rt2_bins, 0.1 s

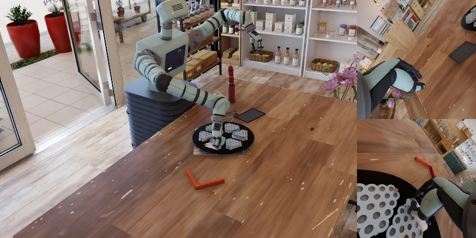R 610 -326 40, -1 4 -100, 27 -96 -4, 7, tips 14 26 90, 15 54 92, 6 36 62. L 469 332 295, 0 0 -100, -98 18 0, 10, tips 13 -27 105, 18 -51 105, 3 -50 105. Base. Camera 1396 -1573 1007, -55 68 -48, 80 60 -7

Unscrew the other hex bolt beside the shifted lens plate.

0 128 127 128 128 128 128 253 128 129 128 128 127 128 128 128 128 128 128 128 128 128 128 223 128 128 128 128 128 128 128 128 128 128 128 128
